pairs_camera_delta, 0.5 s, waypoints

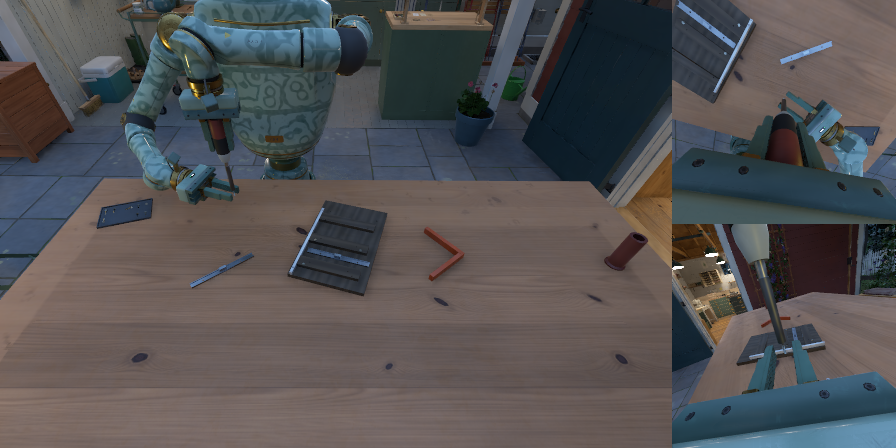R -274 -82 858, 96 26 -13, -27 67 -69, 24. L -264 -183 756, -1 72 69, -99 7 -9, 32. Base. Camera 690, 1 -72 -69

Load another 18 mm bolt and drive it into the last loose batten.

R: position x=-22 y=-3 z=+4 rotation rx=-0.2 ry=-0.5 rz=+0.6 grip=-1 | L: position x=+20 y=+4 z=-6 rotation rx=+0.0 ry=+0.7 rz=+0.6 grip=-10
